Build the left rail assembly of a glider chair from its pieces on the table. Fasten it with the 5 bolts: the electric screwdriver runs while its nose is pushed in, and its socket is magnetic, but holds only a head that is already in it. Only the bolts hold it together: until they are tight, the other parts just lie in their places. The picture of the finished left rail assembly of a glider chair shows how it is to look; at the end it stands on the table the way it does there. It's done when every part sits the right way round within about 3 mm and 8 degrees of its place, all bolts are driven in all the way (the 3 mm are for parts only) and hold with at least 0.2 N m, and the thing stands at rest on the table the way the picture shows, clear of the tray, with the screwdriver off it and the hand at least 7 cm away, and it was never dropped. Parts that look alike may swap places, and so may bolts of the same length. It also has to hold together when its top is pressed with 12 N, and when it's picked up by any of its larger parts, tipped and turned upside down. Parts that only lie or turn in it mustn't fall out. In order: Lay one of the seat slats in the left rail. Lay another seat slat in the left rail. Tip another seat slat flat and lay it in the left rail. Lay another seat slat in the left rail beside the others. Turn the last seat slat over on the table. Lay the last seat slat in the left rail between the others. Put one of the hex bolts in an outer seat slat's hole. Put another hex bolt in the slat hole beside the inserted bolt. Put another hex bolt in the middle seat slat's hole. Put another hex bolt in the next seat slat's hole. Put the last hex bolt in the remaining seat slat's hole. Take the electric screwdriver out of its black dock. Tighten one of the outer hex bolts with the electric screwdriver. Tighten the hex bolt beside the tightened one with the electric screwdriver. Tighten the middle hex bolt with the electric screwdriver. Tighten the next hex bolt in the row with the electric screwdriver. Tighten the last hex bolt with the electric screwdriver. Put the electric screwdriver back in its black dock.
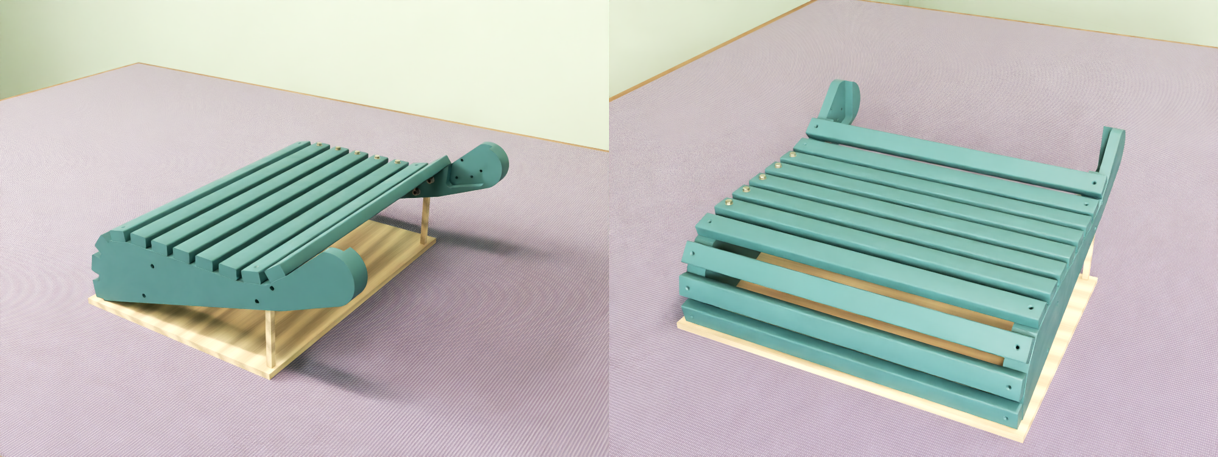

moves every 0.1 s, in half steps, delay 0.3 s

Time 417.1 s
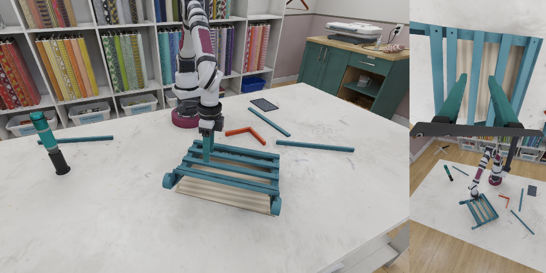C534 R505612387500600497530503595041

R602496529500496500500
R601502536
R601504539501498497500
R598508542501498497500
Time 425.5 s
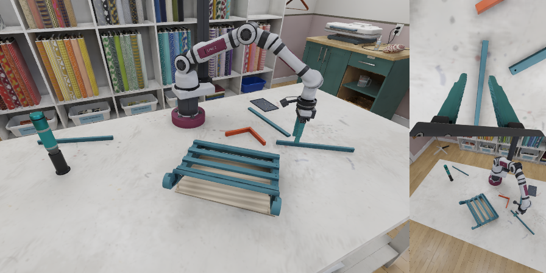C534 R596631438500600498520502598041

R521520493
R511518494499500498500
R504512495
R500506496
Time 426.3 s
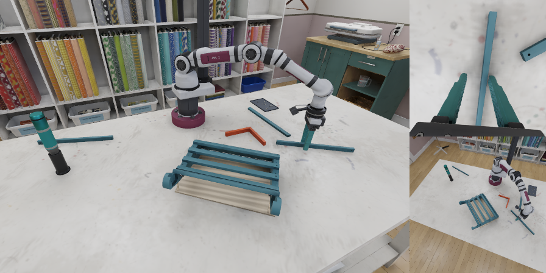C534 R605639436500600498519502598041

R497498490
R497498490
R500498491
R501498493
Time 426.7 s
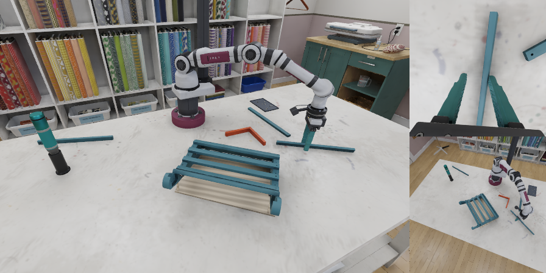C534 R605638434500600498519502598041

R500498496
hold
hold
hold
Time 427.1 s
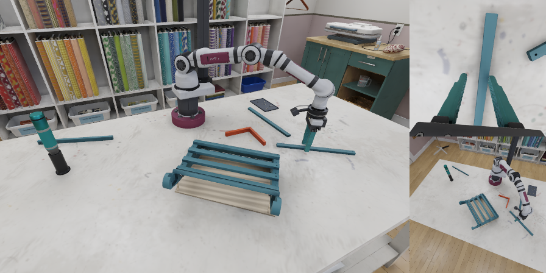C534 R605637432500600498519502598041

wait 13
R500498500
R501490502
R497480504
R488474507
R476474511
R464486517
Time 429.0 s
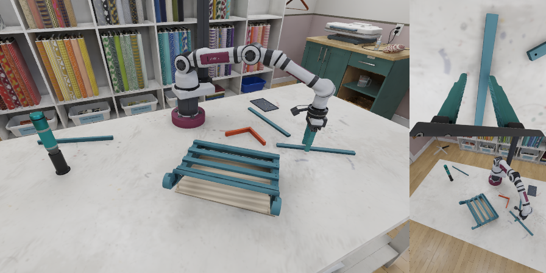C534 R605636432500600498519502598041

R457500521
R465504519
R477502512
hold
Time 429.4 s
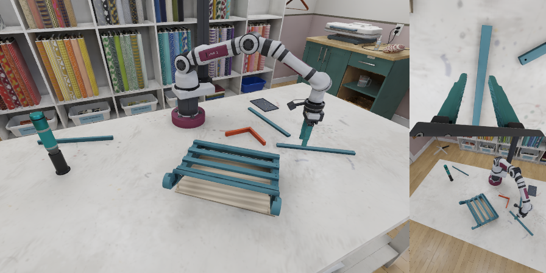C534 R600632434501600497519503598041

hold
R500500500
hold
hold
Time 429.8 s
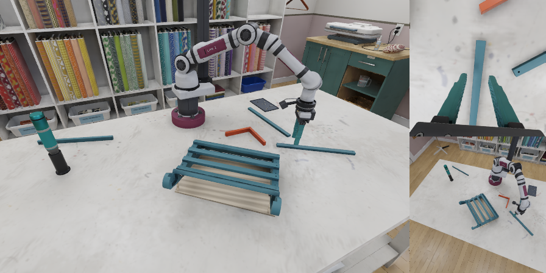C534 R595633437501600497519503598041

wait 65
R500502500500500500492
R501510502
R503518501
R502526499
R499528498
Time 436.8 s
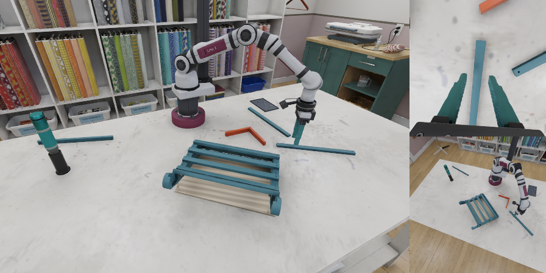C534 R595633437500600497519502598037

R499524498
R500518500
hold
hold
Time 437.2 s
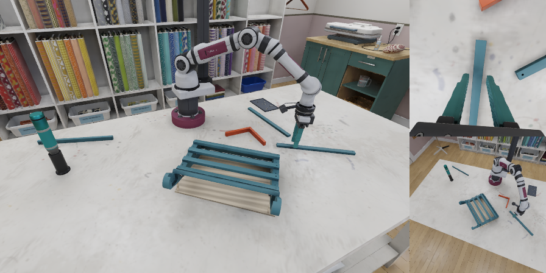C534 R595638437500600498519502598033

R500500500500500500468
R500500500
hold
hold
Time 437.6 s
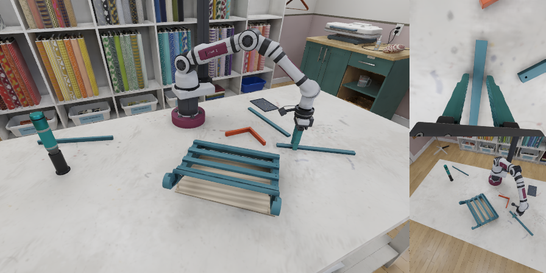C534 R595640437500600497519502598033

hold
hold
hold
hold
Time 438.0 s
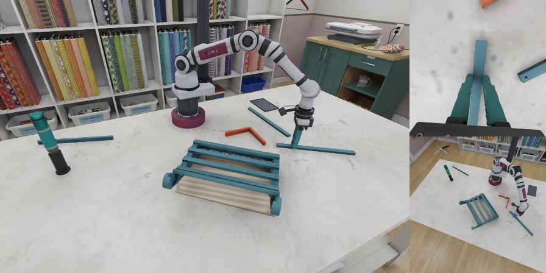C534 R595640437500600498519502598019

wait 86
R500494500
R500482500
R493466492
R480448476
R466440462500502500500
R450442450
R436446441499504503500
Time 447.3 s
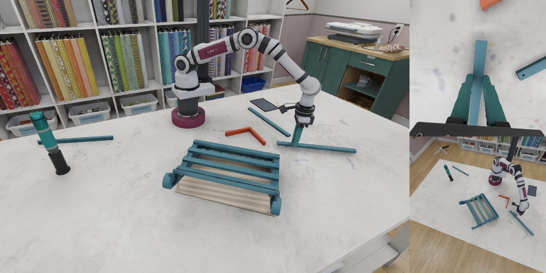C534 R595636436500600497519503598019

R428452439
R423456442499504503500
R418460445
R412464447499504503500
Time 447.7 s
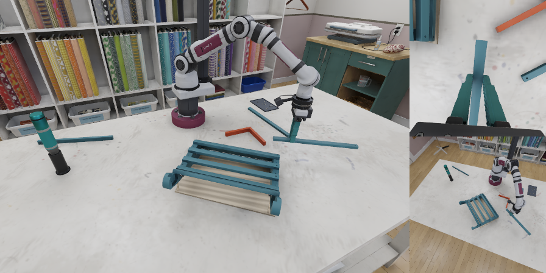C534 R585624426500600497520502598019

R408468452
R406472457501504502500
R405474463502504504500
R401474469500504504500
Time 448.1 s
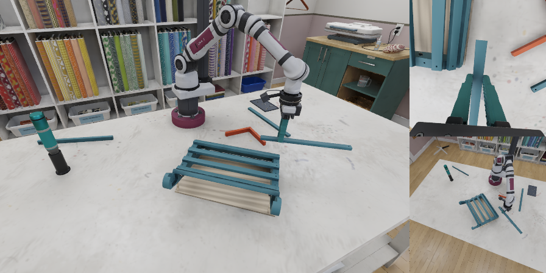C534 R567615414500600497523503597019

R397478478
R396482484499504503500
R395486491
R393492496502504504500
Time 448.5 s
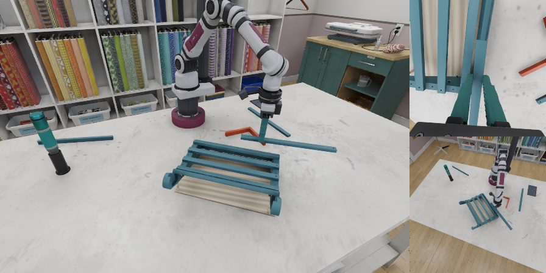C534 R547609406499600498525502597019

R395500504502504504500
R400506509502504504500
R414514513
R436522512499502503500
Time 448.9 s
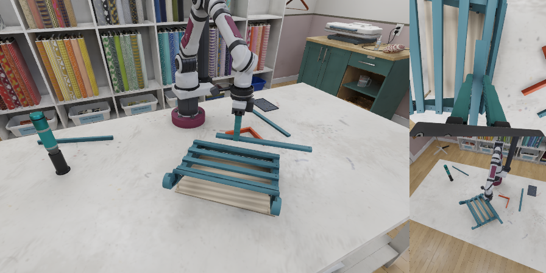C534 R525606404499600498528503596019

R467526506499502503500
R488522502
hold
R500502500
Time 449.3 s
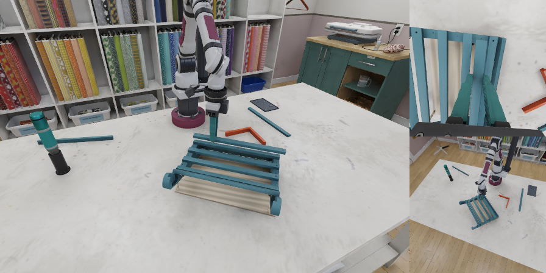C534 R507609406498600498530503595019

hold
hold
hold
hold
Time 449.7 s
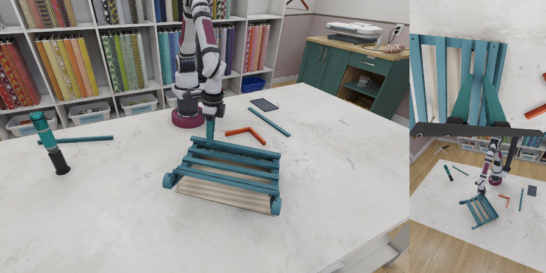C534 R505612406497600498530503595019

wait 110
R500502500
R500510500
R500516500
R500518500
R500516500
R502514499
R502510499
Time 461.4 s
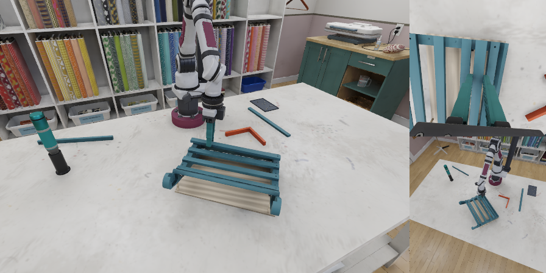C534 R505615406497600498530503595019

hold
hold
hold
hold
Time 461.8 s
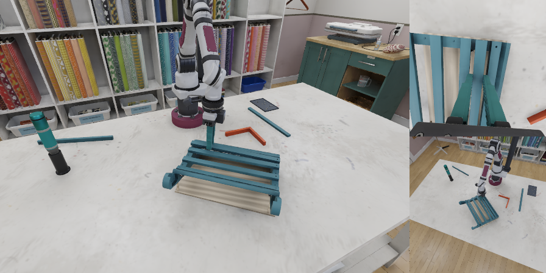C534 R505617406497600498530503595019

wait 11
R500500500
hold
R500502500
hold
R500502500
hold
R500500500500500500515
R500500500500500500506
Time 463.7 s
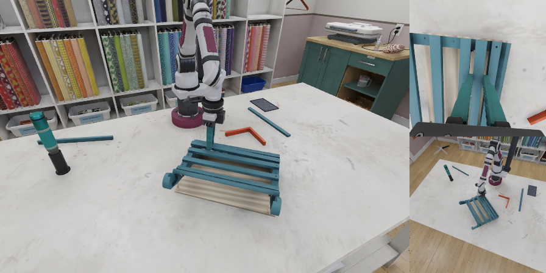C534 R505618406497600498530503595019

hold
hold
hold
hold
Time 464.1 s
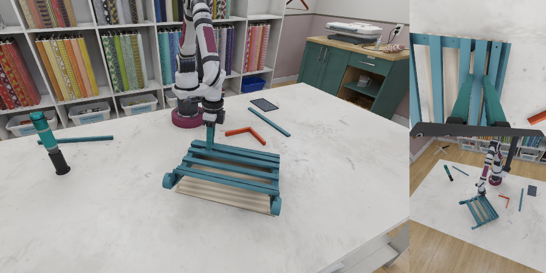C534 R505618406497600498530503595024

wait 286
R500496500
R499486498
R491478496500506500516
R469474489500520500500
R446474479499536498500
R425482475500546500500
